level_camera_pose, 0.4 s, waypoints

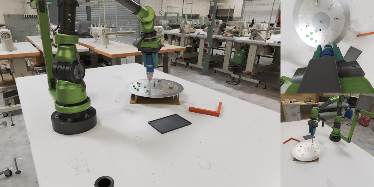R 51 207 931, 11 96 24, 91 0 -42, 37. Camera 401, 0 35 94, 100 -1 0
R513552483511596524591500458037

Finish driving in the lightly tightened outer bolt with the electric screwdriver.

R513553483512596525591500458000
